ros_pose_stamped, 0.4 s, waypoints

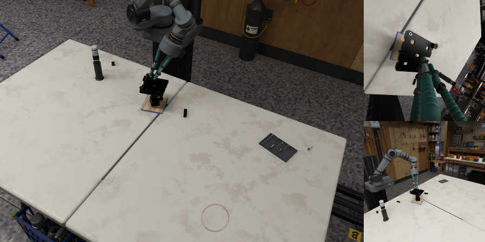R 487 213 172, 37 -33 -87, 91 -6 41, 19. Base. Camera 1535 865 1098, -64 -30 -71, -46 89 4
pose: {position: {x: 0.4873, y: 0.2135, z: 0.1717}, orientation: {x: 0.726, y: 0.637, z: 0.032, w: 0.257}}
gripper: {position: 0.0188}
base: {forward: 0.0000, left: 0.0000, turn_left: 0.000}

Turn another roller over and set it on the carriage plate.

pose: {position: {x: 0.4717, y: 0.2284, z: 0.1749}, orientation: {x: 0.822, y: 0.397, z: 0.149, w: 0.380}}
gripper: {position: 0.0003}
base: {forward: 0.0000, left: 0.0002, turn_left: 0.000}
